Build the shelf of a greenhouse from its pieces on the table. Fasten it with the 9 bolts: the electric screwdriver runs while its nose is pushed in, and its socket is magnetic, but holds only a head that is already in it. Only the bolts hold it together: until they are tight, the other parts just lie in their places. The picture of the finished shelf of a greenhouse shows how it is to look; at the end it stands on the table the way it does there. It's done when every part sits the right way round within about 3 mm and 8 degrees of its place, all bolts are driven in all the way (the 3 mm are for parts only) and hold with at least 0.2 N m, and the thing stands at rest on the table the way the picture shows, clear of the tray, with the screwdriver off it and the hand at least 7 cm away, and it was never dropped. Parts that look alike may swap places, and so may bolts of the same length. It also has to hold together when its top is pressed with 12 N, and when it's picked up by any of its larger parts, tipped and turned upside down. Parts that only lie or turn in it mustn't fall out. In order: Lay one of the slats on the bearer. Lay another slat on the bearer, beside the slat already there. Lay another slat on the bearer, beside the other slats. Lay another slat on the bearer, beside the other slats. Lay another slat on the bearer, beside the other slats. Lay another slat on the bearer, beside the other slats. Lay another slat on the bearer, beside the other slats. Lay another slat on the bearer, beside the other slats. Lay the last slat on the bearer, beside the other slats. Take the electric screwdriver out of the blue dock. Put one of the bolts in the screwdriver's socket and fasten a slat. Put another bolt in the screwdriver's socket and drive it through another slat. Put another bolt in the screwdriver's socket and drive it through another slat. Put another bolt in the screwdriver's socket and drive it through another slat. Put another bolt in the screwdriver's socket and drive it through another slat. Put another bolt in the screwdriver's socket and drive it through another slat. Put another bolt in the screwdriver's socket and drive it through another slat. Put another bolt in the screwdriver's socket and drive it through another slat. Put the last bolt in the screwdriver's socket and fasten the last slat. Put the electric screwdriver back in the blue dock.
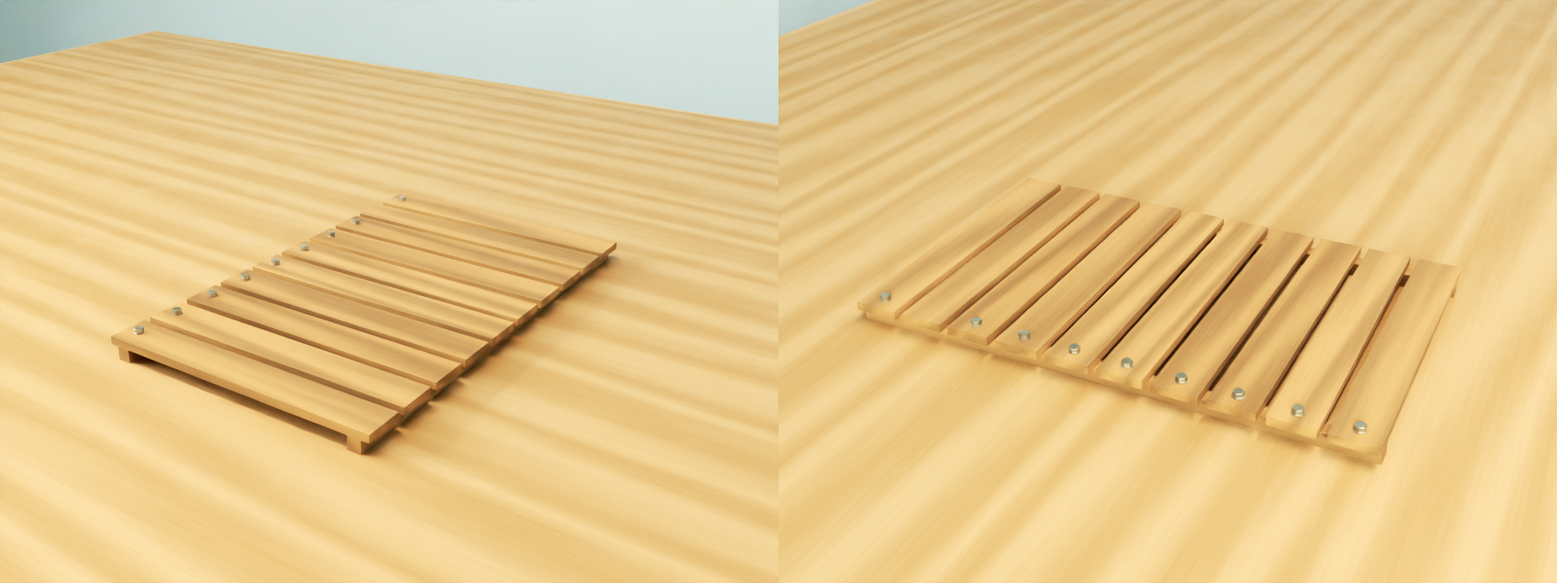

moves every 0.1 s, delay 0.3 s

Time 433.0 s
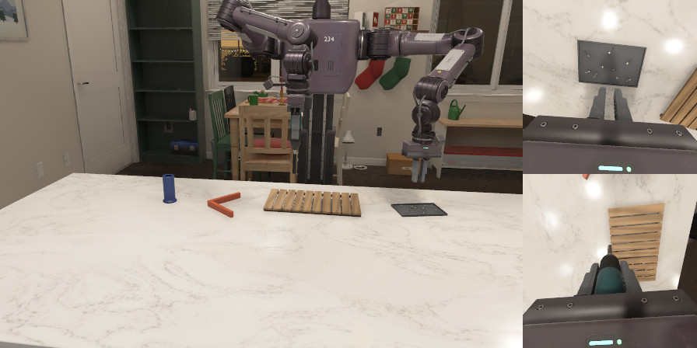C517 R526565554500600500514500599033e477474606 L627604569500600500400500490013e672498615

R499499502
hold
hold
hold
hold
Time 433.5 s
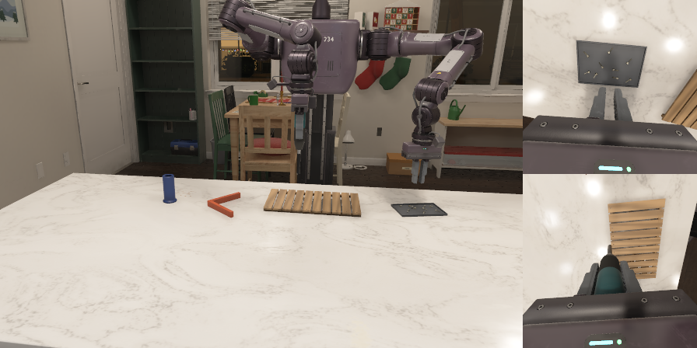C517 R529565554500600500514500599033e479475605 L627605569500600500400500492013e672498615

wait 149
L499499501500498500500
L497501499500492500500
L496503498500483500500
L494504496500472500500
L493506494499463499500
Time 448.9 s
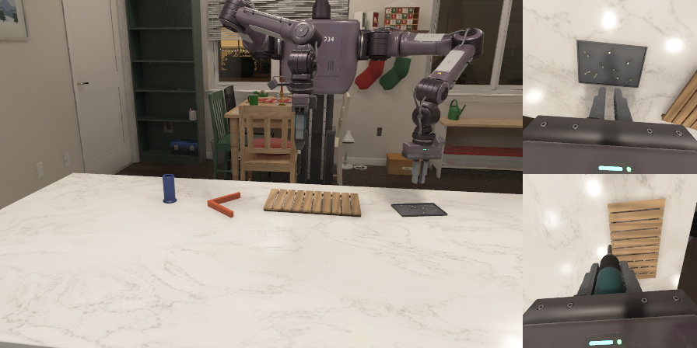C517 R529565554500600500514500599033e479475605 L627605569499600500400500490013e672498615

L493507493499458499500
L492507493500457500500e490506489
L493507493500456500500
L493507493500456500500
L494508493500456500500
